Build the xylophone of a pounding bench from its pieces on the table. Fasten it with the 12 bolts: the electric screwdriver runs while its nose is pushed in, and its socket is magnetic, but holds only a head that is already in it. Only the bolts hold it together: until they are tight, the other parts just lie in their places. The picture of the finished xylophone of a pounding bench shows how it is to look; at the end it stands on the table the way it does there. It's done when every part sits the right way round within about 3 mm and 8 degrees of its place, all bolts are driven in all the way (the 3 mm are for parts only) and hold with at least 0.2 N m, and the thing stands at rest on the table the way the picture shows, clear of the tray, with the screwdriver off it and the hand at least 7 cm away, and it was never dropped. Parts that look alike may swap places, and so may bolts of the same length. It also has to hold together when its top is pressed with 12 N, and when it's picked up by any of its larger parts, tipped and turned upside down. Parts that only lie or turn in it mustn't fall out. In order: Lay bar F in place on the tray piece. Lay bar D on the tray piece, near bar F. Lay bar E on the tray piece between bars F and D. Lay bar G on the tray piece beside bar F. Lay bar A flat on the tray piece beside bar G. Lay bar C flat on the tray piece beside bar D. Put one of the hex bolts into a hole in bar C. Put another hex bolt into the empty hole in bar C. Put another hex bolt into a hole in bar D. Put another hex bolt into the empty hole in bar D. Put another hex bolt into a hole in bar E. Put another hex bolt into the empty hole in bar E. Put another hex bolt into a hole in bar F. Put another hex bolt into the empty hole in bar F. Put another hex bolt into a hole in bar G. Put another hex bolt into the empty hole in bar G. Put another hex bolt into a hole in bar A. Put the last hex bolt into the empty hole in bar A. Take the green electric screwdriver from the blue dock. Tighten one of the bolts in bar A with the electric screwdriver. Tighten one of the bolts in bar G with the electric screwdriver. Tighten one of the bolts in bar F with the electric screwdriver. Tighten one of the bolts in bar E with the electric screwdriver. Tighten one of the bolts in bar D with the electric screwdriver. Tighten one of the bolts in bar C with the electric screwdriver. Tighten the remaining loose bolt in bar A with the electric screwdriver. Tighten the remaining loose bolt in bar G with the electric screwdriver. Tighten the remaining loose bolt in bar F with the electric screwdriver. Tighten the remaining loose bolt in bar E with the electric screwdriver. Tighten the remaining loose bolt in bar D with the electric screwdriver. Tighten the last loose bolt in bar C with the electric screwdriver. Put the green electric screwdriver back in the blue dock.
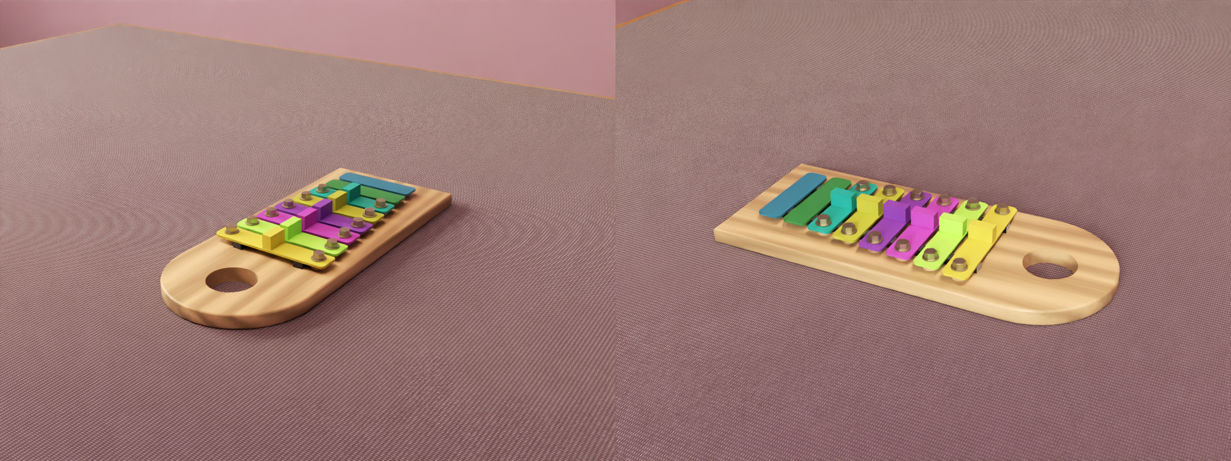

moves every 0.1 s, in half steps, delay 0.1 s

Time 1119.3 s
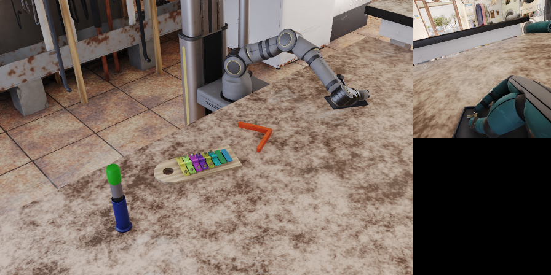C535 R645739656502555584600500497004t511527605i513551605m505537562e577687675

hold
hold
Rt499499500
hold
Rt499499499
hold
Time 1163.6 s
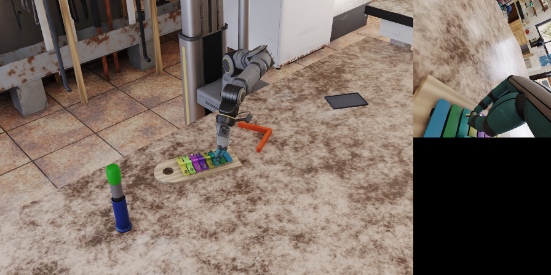C535 R502732547470595502489499401000t514529604i513547605m506536560e545690644

R498504503491500488500
R497504501489500487500
R497504501493500489500
R497502501495500492500
R500502500
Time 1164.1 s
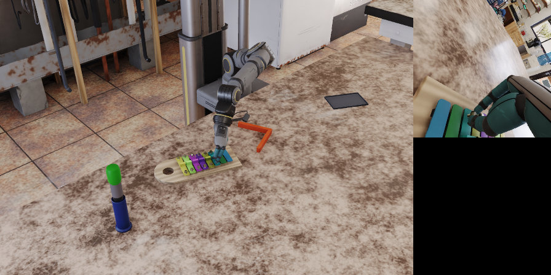C535 R502733547477597497489495401000t514529604i513547605m506536560e545688646

hold
Rt500501500i500499500
Rt500501500i500499500
Rt500499500i500501500
Rt500498500i500502500
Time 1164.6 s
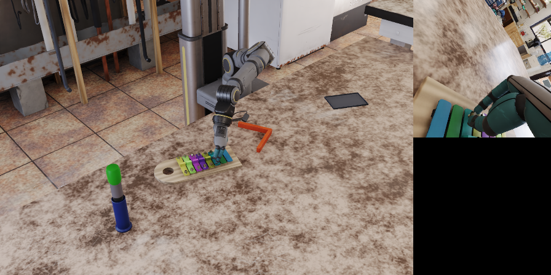C535 R502733547478598497489494401001t513529604i513548606m506536560e545687646

hold
Ri500502500
Ri500502500m500500501
hold
Rt499500500m500500502
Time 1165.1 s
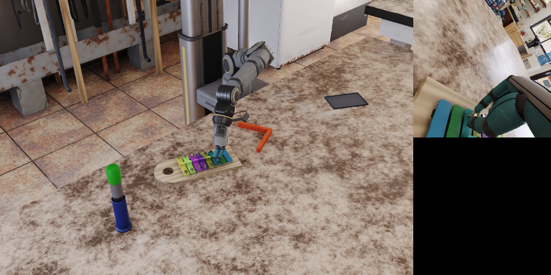C535 R502733547478598497489494401003t513527604i513550605m506536561e545687646

hold
hold
hold
hold
hold
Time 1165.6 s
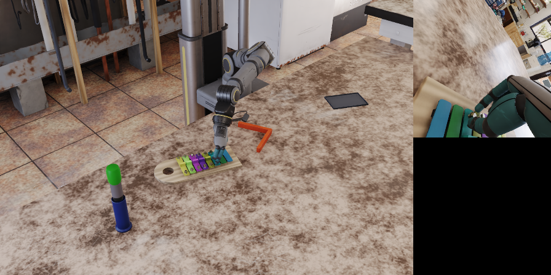C535 R502733547478598497489494401004t513527604i513551606m506536562e545687646

hold
hold
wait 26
R500496500
R500492500
R500486500
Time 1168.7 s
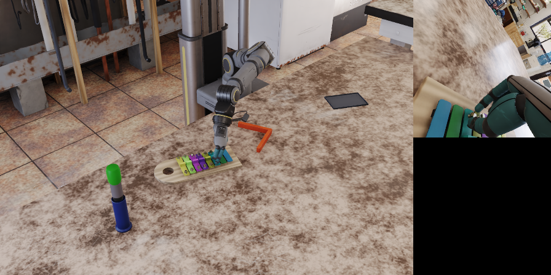C535 R502733547478598497489494401004t513527604i513551606m506536562e545687646

R500478500
R500472500
R500466500
R500470500
R500476500
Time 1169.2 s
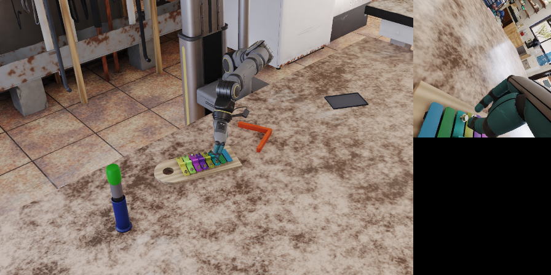C535 R502728547478598497489494401004t513527604i513551606m506536562e544686646

R500484500
hold
hold
hold
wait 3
B497500500
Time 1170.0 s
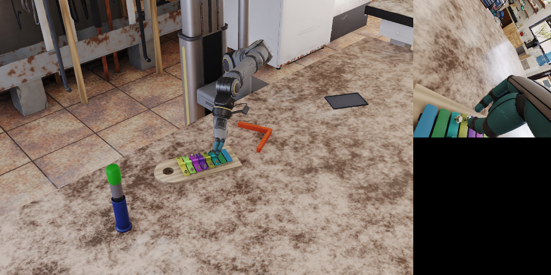C535 R502726547478598497489494401004t513527604i513551606m506536562e543686646

B486500500
B472500500
B465499500
B468499500
B481500500
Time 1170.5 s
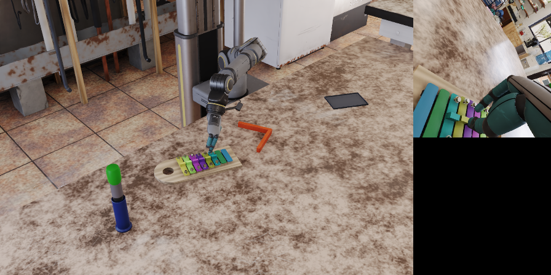C535 R494725556478598497489494401004t513527604i513551606m506536562e534686656

hold
hold
hold
hold
hold
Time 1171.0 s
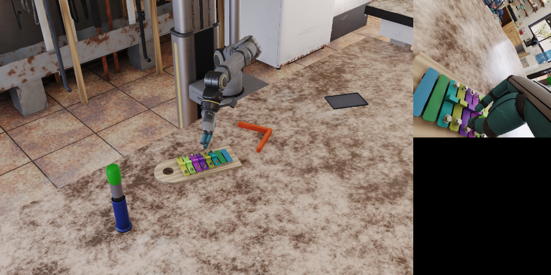C535 R492726558478598497489494401004t513527604i513551606m506536562e533686657

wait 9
R500494500
R500484500e500484500
R500466500e500466500
R500448500e500446500
R500434500e500432500
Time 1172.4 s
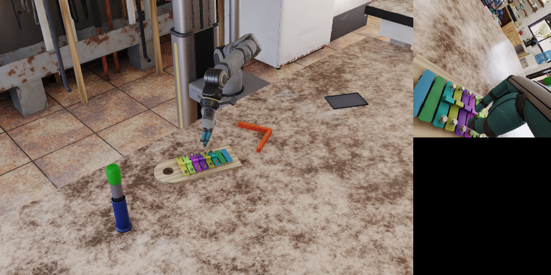C535 R492721558478598497489494401004t513527604i513551606m506536562e533681657

R500424500e500422500
R500420500e503418499
R500420500e504416498
R500428500e508420495
R501440498e509430493
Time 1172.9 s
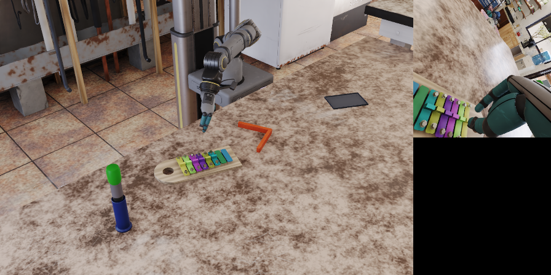C535 R492707558478598496489494401004t513527604i513551606m506536562e532670658

R501458498e511446493
hold
hold
R500496500
hold
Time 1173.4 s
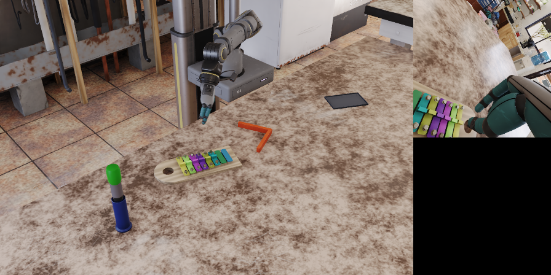C535 R492701558478598497489494401004t513527604i513551606m506536562e533661657

hold
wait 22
R505498503501498503500
R510496511501496505500
R523490523502494513500
R537484536502490520500
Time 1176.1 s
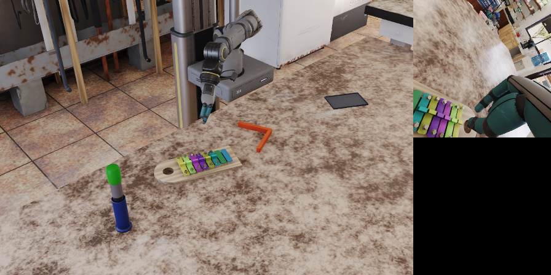C535 R493700558477597497490494401004t513527604i513551606m506536562e534660658

R553478548503486530500
R564474561503482537500
R571472568503480541500
R575472573502480543500e587484592
R575472573499480544500
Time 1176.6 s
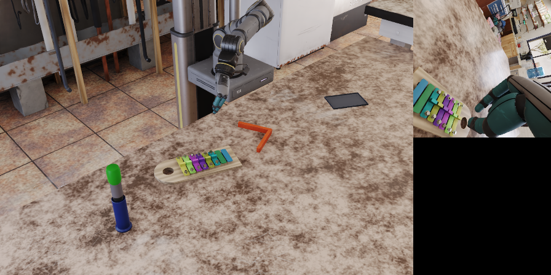C535 R502696568459591495501495400004t512527604i513551606m506536562e546654670

R575470573499480544500
R575468573497478545500
R575470573497478545500
R574472575495478544500
R574472575493480543500
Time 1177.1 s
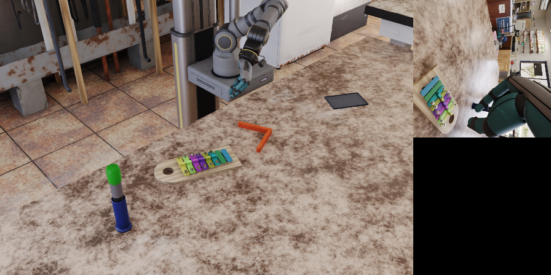C535 R518689584433572484519496402004t512527604i513551606m506536562e564655694

R574470575490480543500e554550609
R574470575490480543500
R574472575488478544500
R572472574486478543500
R571472575486478543500
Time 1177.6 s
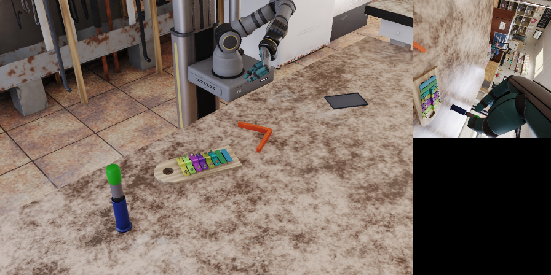C535 R531683597419551470534497406004t512527604i513551606m506536562e572662712

R571472575484478542500
R567476571485480537500
R560478564485482533500
R548482552486486527500
R536486538490490520500
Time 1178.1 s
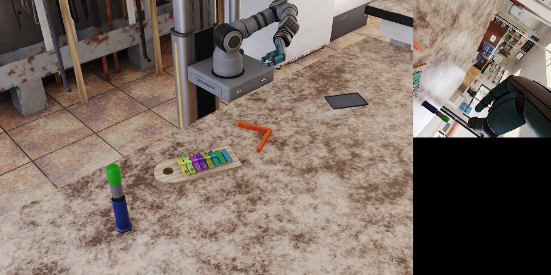C535 R546677613415521452549499413004t512527604i513551606m506536562e573679736

R522492522495492513500
hold
hold
hold
hold
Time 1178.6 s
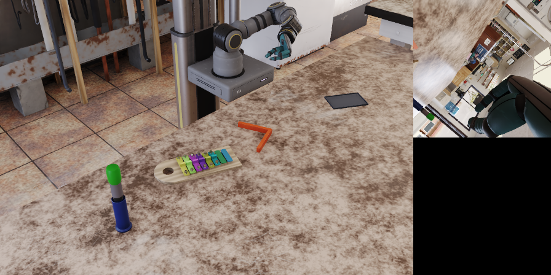C535 R550675617416512447553500415004t512527604i513551606m506536562e572682740

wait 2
B500499500
B500495500
B500488500
B500480500
B500473500
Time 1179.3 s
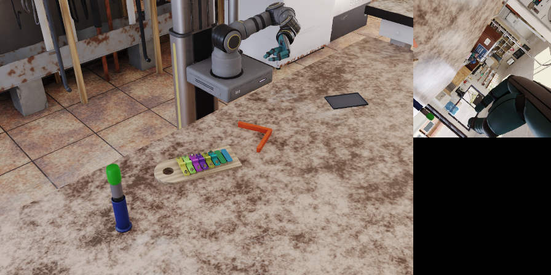C535 R548675615416512447553500415004t512527604i513551606m506536562e570681738

B500466501
B501459501
B501453501
R499500497 B500447501
B500442501
